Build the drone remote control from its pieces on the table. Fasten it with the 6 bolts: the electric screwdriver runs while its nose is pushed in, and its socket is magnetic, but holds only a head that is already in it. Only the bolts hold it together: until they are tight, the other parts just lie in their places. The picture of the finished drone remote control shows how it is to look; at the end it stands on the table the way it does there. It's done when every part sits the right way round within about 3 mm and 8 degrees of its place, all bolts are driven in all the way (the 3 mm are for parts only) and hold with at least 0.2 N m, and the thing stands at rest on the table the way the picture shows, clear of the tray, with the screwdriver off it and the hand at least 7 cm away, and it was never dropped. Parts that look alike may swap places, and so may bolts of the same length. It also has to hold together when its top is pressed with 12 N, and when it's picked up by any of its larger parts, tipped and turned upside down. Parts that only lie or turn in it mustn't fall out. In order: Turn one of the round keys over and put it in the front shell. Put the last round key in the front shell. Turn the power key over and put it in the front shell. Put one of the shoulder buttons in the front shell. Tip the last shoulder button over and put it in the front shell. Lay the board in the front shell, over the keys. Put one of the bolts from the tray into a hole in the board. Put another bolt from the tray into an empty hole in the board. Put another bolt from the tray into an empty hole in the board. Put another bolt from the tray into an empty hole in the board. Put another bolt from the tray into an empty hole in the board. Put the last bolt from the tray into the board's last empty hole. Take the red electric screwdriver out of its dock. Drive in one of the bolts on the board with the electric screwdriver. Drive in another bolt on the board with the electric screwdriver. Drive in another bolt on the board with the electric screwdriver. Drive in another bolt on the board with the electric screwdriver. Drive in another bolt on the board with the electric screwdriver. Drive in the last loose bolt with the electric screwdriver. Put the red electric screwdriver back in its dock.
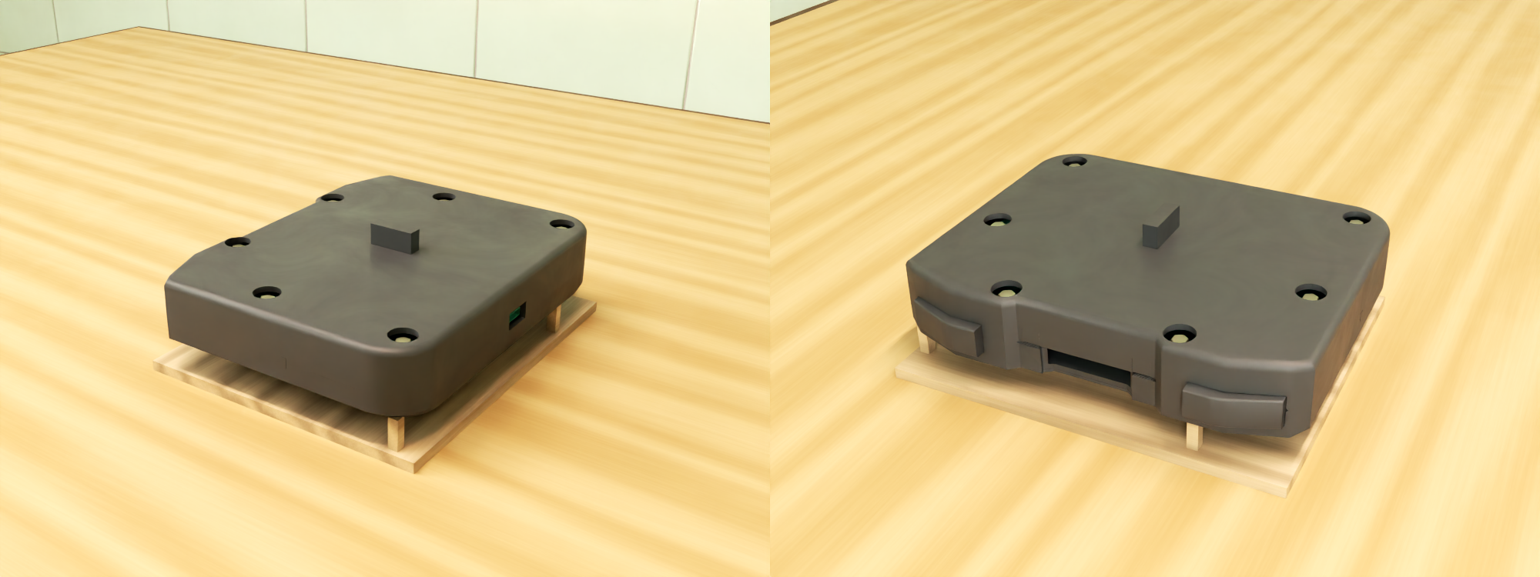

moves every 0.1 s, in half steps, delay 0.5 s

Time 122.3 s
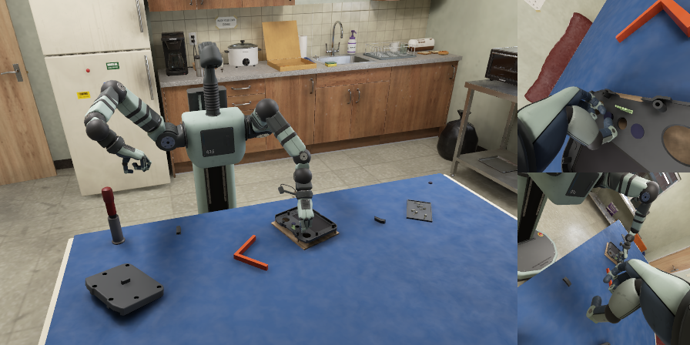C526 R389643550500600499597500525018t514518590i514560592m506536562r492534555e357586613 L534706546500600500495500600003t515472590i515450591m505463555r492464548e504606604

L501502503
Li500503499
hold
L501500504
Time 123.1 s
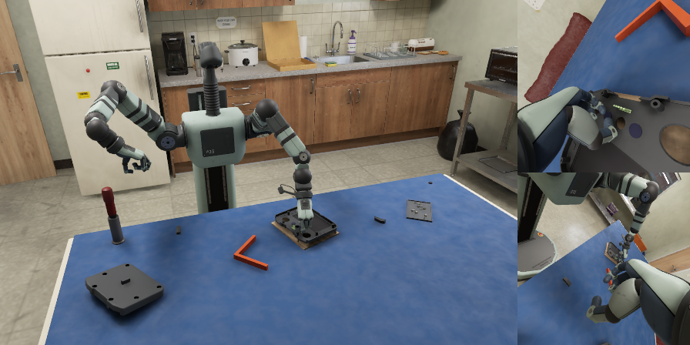C526 R389643550500600500597500525018t514518590i514560592m506536562r492534555e357586613 L533706547500600500495500600003t515472590i515450591m505463555r492464548e504607604

L501502503
hold
hold
hold
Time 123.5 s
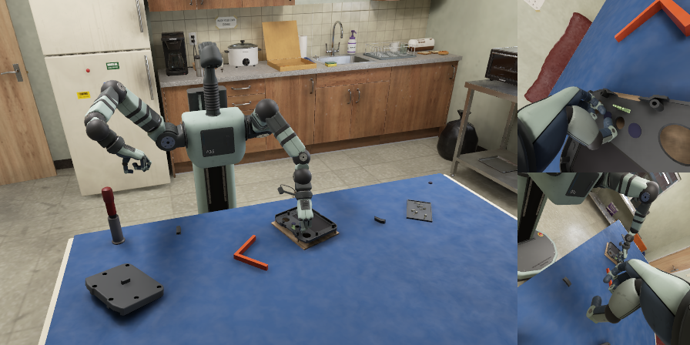C526 R389643550500600499597500525018t514518590i514560592m506536562r492534555e357586613 L533707547500600500495500600003t515472590i515450592m505463555r492464548e503607604

Le527492509
hold
hold
hold
L499500502
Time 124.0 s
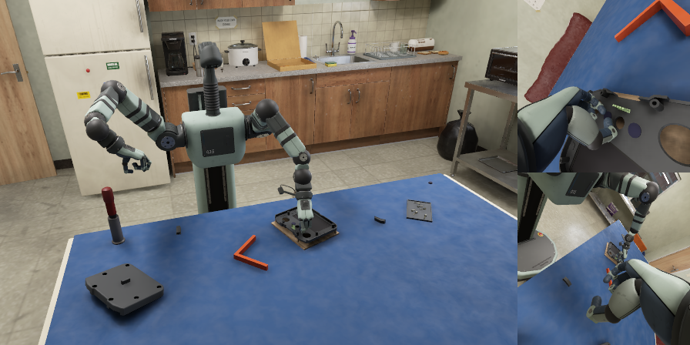C526 R389643550500600499597500525018t514518590i514560592m506536562r492534555e357586613 L533707547500600500495500600003t515472590i515450591m505463555r492464548e504607604

Lt501497499i500502499
Lt500499500i500501500
Lt500501500i500499500
hold
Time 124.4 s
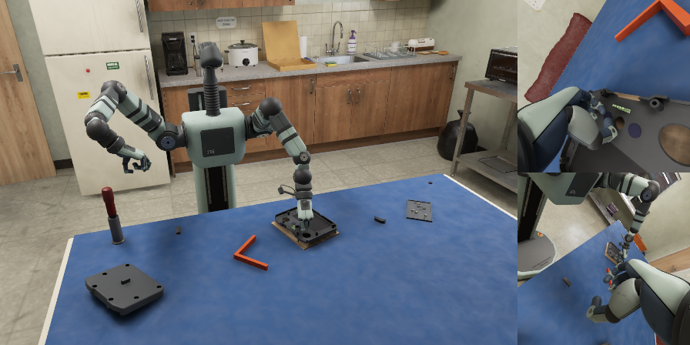C526 R389643550500600499597500525018t514518590i514560592m506536562r492534555e357587613 L533707547500600500495500600003t515472590i515450591m505463555r492464548e507605605

Lt500502500i500498500
hold
Lt500505500i499495500
Lt500507500i499492500m500500503r500501503
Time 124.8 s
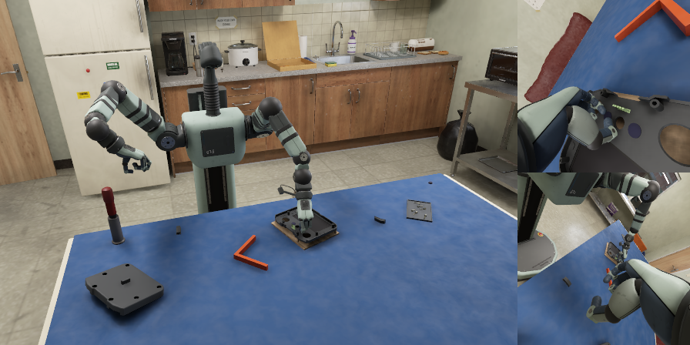C526 R389643550500600499597500525018t514518590i514560592m506536562r492534555e357587613 L533707547500600500495500600003t515472590i515450591m505463555r492464548e507605605

Lt500507501i499491501m500500505r500501504
Lt500503501i499493501m500500505r500501505
L501494503t500501500i499495501m500500505r500501504
L501484503i500498501r500501504
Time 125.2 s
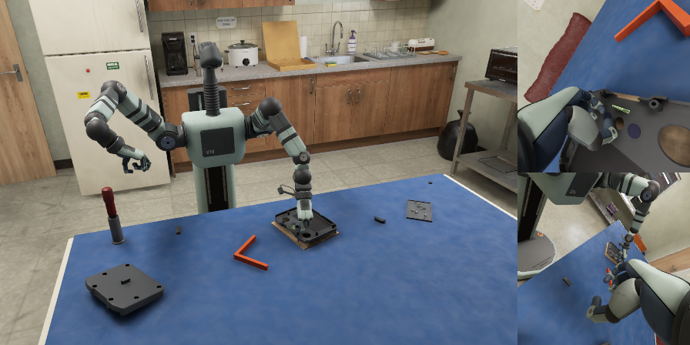C526 R389643550500600499597500525018t514518590i514560592m506536562r492534555e357587613 L533707547500600500495500600005t514474590i515449591m505463555r492464548e507605605

L502470501t500499500i500501500
L504452501
L504442501t500501500i500501500
L504440501
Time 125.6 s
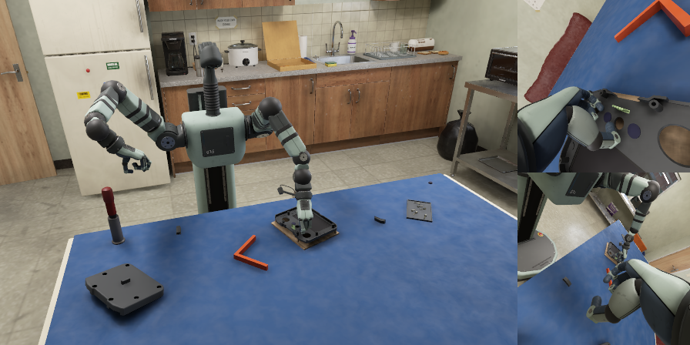C526 R389643550500600499597500525018t514518590i514560592m506536562r492534555e357587613 L533707547500600500495500600015t514480591i514441591m505463559r492466552e507605605

L504446501t500503500i500499500
L501458503
L499474502
L499488502
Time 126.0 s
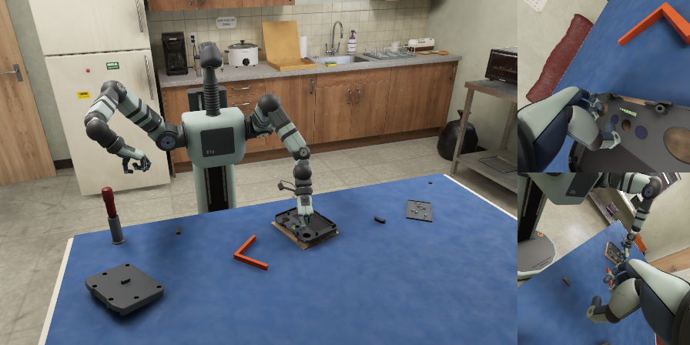C526 R389643550500600500597500525018t514518590i514560592m506536562r492534555e357587613 L533700547500600500495500600016t514480591i514440592m505463562r492467555e506601608

L501496503
hold
hold
hold
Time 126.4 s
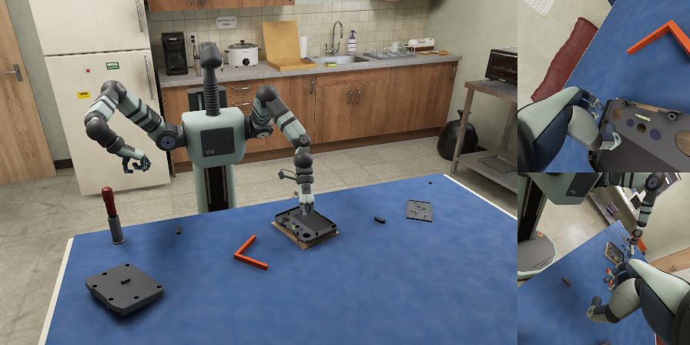C526 R389643550500600499597500525018t514518590i514560592m506536562r492534555e357587613 L534689546500600500495500600018t514482591i514439592m505463562r492467555e504595613

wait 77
B500501500
B500507500
B500518500
B500531500
B500542500
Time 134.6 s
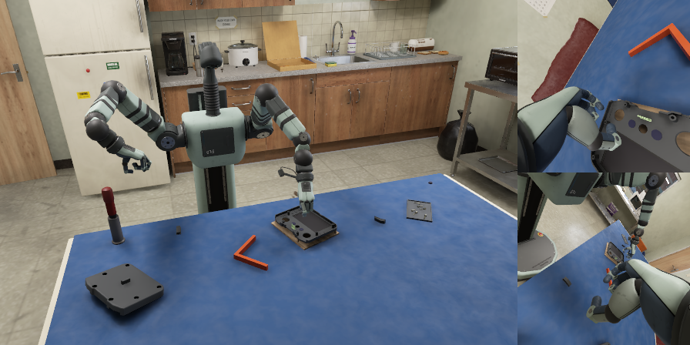C526 R389643550500600499597500525018t514518590i514560592m506536562r492534555e357587613 L534688547500600500495500600019t514482591i514439592m505463562r492467555e504594613

B500550500
B500557501
B500561501
B500564500
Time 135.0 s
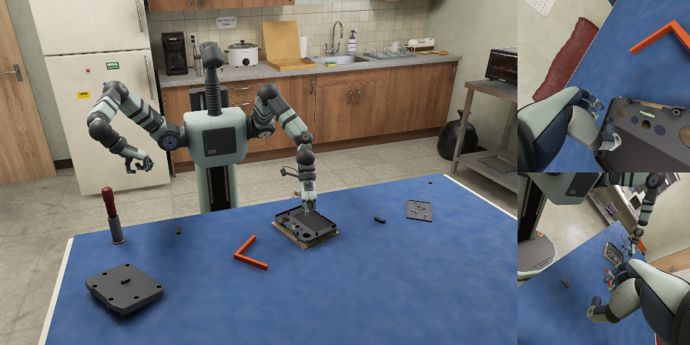C526 R392644551500600500597500525018t514518590i514560592m506536562r492534555e360586614 L538687548500600500495500600019t514482591i514439592m505463562r492467555e507594614

B500562500
B499559500
B499553500
B500546500
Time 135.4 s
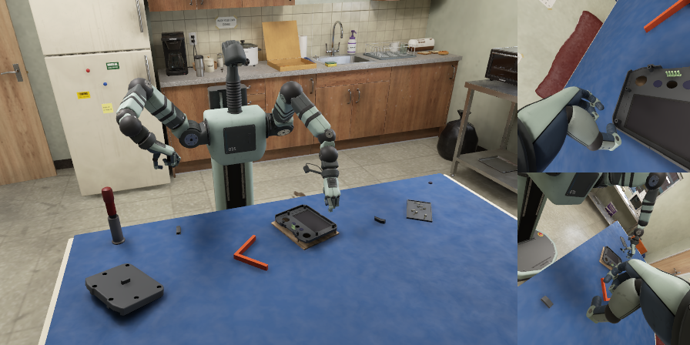C526 R416643557500600499597500525018t514518590i514560592m506536562r492534555e381586619 L562688554500600500494500600019t514482591i514439592m505463562r492467555e528594620

B500537500
B500526501
B500514501
hold
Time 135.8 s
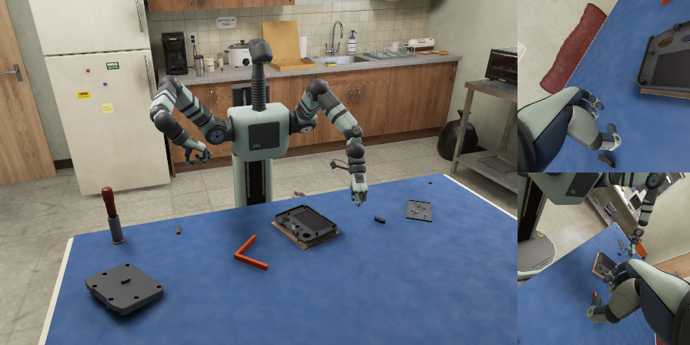C526 R443643565500600499597501525018t514518590i514560592m506536562r492534555e408587626 L588688561499600500495500600019t514482591i514439592m505463562r492467555e554594627

hold
hold
hold
hold
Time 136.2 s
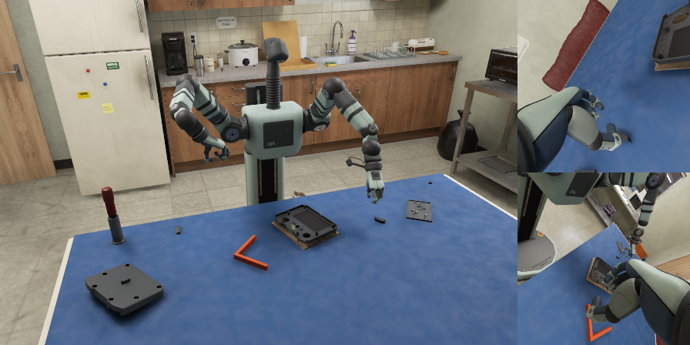C526 R457643569499600499597501526018t514518590i514560592m506536562r492534555e424587630 L602688565499600500494500600019t514482591i514439592m505463562r492467555e571594632

hold
hold
hold
hold
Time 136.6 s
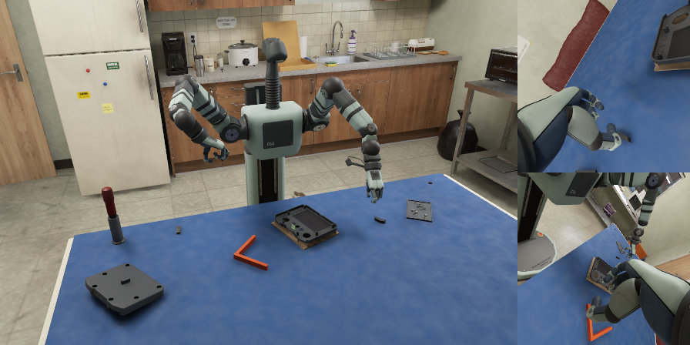C526 R456644568500600500597500525018t514518590i514560592m506536562r492534555e425587631 L601688565500600500495500600019t514482591i514439592m505463562r492467555e571594632

hold
hold
hold
hold
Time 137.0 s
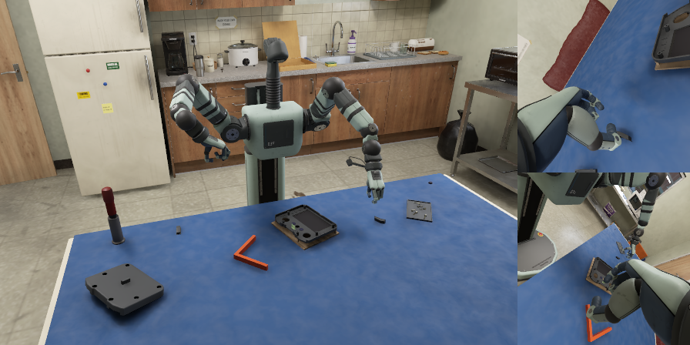C526 R457643568500600499597500526018t514518590i514560592m506536562r492534555e425587631 L602688565500600500494500600019t514482591i514439592m505463562r492467555e572594632

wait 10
L506500506499498502500
L518500516499494504500
L534500530500488506500
L551500544499484510500
L562500554498480512500
L573500560498476514500
L578502565496474513500
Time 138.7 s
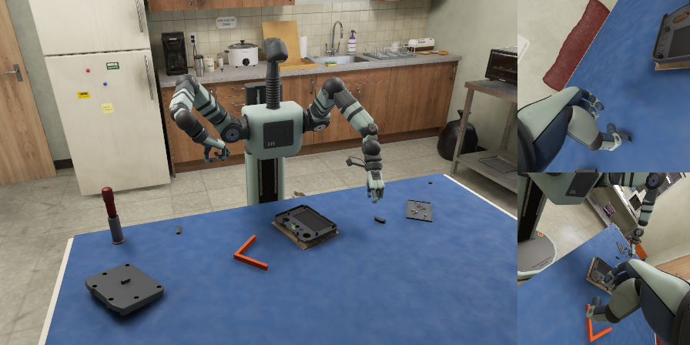C526 R457643568500600499597500526018t514518590i514560592m506536562r492534555e425587631 L602688565499600500494500600019t514482591i514439592m505463562r492467555e572594632

L577504567496474513500
L577506567495472515500
L579506568496474513500
L579504568494474513500
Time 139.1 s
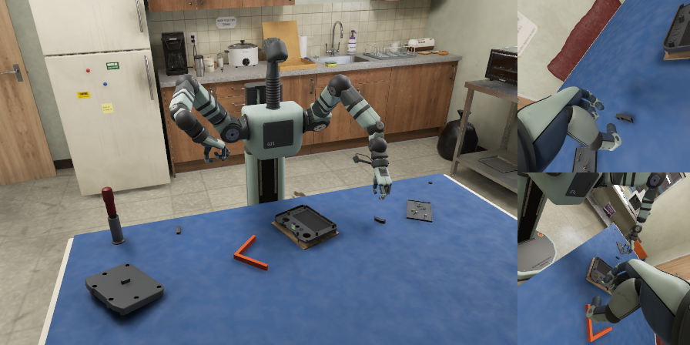C526 R457643568500600500597500526018t514518590i514560592m506536562r492534555e425587631 L612688574493600498482500598019t514482591i514439592m505463562r492467555e580592635

L577502567494474513500
L576504569494476513500
L577506567492476510500
L577510567492476510500
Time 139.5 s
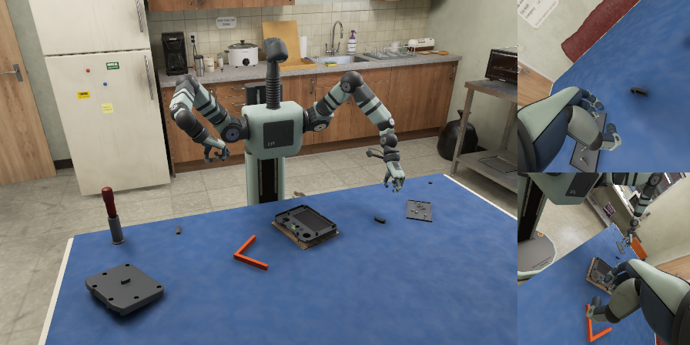C526 R457643568500600499597500526018t514518590i514560592m506536562r492534555e425587631 L628689588482598493462500593019t514482591i514439592m505463562r492467555e594591643

L574512569492478510500
L576514569491478508500
L578514570491478508500
L577514567491480508500
